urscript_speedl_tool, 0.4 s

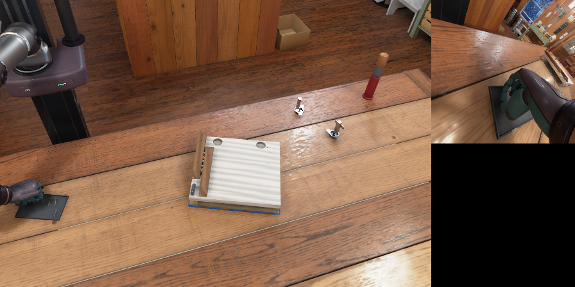R -605 1090 730, 7 99 9, 62 -12 78, 0, tips 18 41 104, 19 55 106, 7 43 67, -10 40 60, -21 40 54. Base. Camera 1087, 1 74 68, 100 -1 0

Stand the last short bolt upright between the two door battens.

speedl(in_tool([-0.002, -0.001, -0.010, 0.00, 0.00, 0.00]), a=5)
rq_move(255)
set_thumb([0.000, 0.000, 0.000])
set_index([0.000, -0.005, -0.001])
set_middle([0.000, 0.003, -0.007])
set_ring([0.000, 0.004, -0.007])
set_little([-0.001, 0.003, -0.007])
set_base([0.000, 0.000, 0.000])
